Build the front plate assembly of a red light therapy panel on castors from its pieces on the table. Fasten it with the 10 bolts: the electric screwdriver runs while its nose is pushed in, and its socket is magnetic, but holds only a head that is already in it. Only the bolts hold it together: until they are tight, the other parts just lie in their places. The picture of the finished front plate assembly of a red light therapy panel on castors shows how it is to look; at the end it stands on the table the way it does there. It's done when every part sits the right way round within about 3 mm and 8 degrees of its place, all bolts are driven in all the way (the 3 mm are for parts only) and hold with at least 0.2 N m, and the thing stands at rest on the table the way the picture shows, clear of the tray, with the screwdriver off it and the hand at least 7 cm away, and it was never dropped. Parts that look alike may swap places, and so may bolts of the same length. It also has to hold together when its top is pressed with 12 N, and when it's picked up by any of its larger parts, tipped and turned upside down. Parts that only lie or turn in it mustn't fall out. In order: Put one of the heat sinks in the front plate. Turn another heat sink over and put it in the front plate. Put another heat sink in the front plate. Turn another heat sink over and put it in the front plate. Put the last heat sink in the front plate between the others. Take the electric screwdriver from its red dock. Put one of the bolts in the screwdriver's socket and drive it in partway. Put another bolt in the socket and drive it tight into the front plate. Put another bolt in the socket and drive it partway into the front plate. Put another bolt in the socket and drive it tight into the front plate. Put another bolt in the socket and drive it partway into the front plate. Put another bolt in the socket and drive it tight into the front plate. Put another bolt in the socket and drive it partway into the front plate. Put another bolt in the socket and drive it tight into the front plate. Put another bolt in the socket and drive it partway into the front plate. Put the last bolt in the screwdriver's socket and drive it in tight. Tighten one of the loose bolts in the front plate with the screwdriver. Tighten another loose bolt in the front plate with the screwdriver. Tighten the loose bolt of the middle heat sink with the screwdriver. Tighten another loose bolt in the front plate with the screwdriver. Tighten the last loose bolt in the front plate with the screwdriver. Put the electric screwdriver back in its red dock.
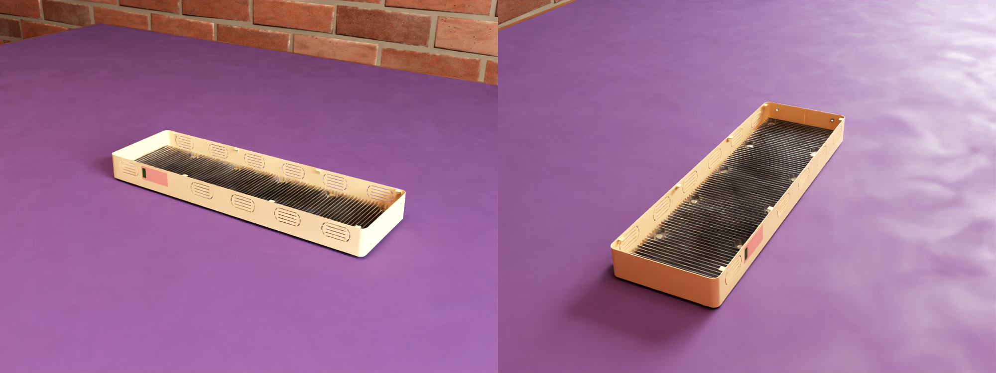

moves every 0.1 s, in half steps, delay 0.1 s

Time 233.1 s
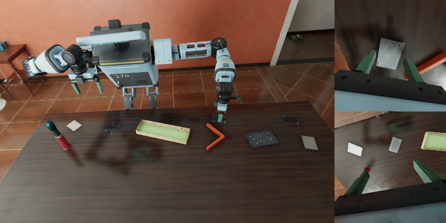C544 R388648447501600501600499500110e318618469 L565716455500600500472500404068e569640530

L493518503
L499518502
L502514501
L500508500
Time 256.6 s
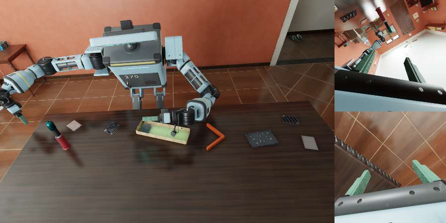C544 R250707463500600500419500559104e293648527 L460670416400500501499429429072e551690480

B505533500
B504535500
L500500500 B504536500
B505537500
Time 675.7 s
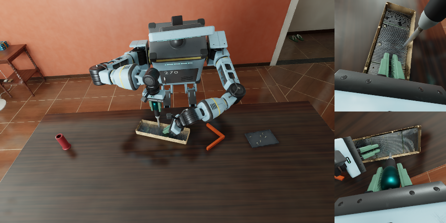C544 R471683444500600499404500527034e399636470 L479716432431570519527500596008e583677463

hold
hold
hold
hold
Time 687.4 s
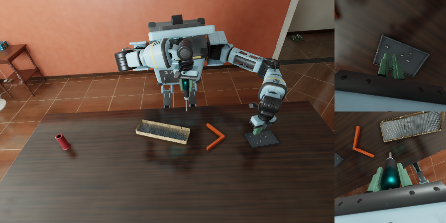C544 R515651445500600499404500527034e440614464 L607711416495600503596504527008e633656487

R532494503 L541516497496508492500
R522496501 L520512499498504496500
R512496501 L506510499
R504498501
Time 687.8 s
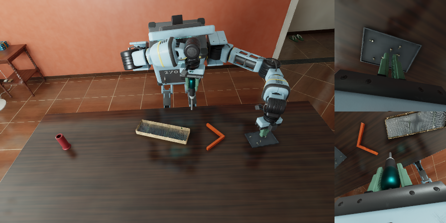C544 R521651445500600499404500527034e448614464 L615714415500600501598500521008e635657489

hold
hold
hold
R500498500
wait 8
L500508503498496499500
L500514503498492499500
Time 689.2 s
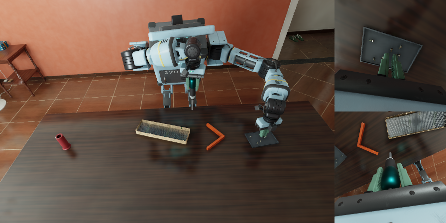C544 R521650445500600499404500527034e448614464 L615714415500600501598500521008e634657489

L502518504500494500500
L502518501
L500516500
L500512500
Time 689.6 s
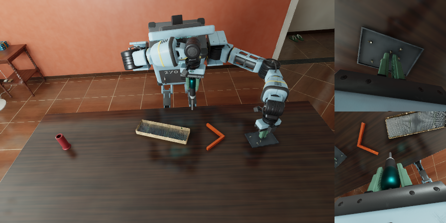C544 R521650445500600499404500527034e448614464 L615718415500600500597500525008e635658490

L500510500
L500508500
hold
hold
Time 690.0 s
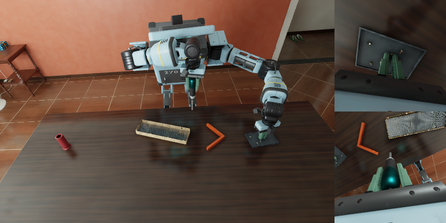C544 R521650445500600499404500527034e448613464 L615720415500600500597500525008e634659490

hold
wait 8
L500502500500500500492
hold
hold
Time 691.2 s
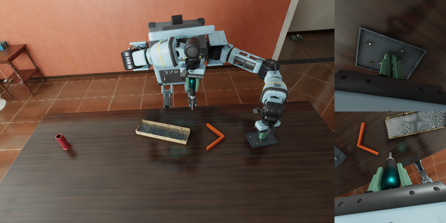C544 R521650445500600499404500527034e448614464 L615720415500600500597500525002e634659490

hold
hold
hold
hold
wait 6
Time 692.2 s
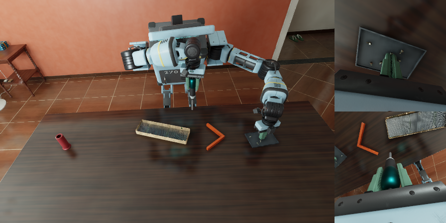C544 R521650445500600499404500527034e448614464 L615720415500600500597500525002e634659490

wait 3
L502498501
R500500500 L502490501
L493480503500498503500
R498502499 L483474507504494508500
R498504499 L461474514507486515500
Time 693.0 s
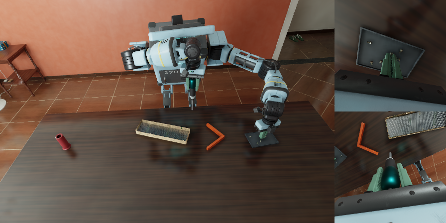C544 R521651445500600499404500527034e448614464 L614718415499600500597501526002e635658490

L439478521511480523500
R499502502 L420484527515474530500
R499504502 L403490530518470537500e500508500
R500504500 L396492529521468539500
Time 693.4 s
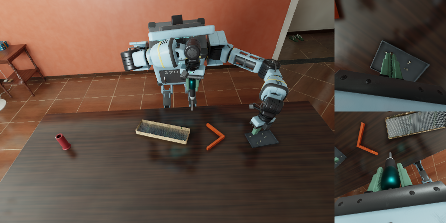C544 R521652445500600499404500527034e448614464 L602713420482598507591513540002e635659490

R500502500 L395490531524466539500
R500502500 L395488534527468538500
R499504502 L395488534528470537500
R499504502 L396488532531472536500e496520499
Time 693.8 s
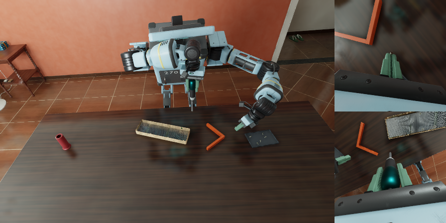C544 R521653445500600499404500527034e448615464 L579711427453587516572527564002e634662490

R500504500 L398488530532472538500
R500504500 L398488530535474537500
R502504501 L396486532538478537500
R500504500 L395486534539480535500
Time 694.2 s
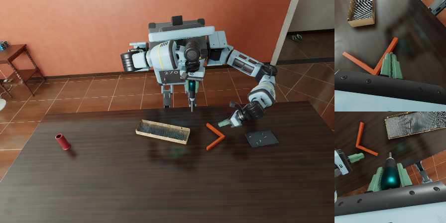C544 R521654445500600499404500527034e447616464 L556708434428566522549525584002e633668489

R500504500 L398486533539482535500e483536496
R500504500 L408486530535484530500
R500504500 L415486526532486525500
R500504500 L432490520522490518500
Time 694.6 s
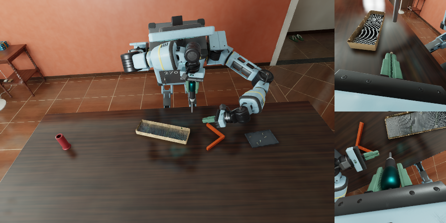C544 R521655445500600499404500527034e447616463 L534705441412539527532508594002e629676488

R499504502 L448494515514494512500
R499502502 L464496509
R500502500 L479500505
L490500503500500500500
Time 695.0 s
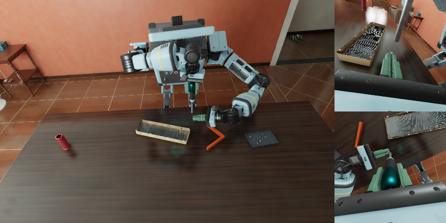C544 R521657445500600499404500527034e447617463 L522703444407527526527500596002e625681487

hold
hold
hold
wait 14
R498502499499510502500
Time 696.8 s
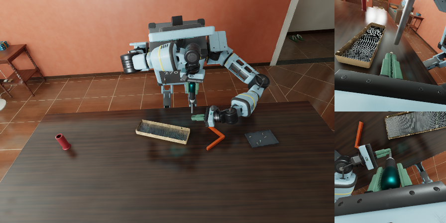C544 R521657445500600499404500527034e447617463 L521703445407527526527500596002e625681486

R497510498499524502500
R497518498500534500500
R500520497503540500500
R501518498500540500500
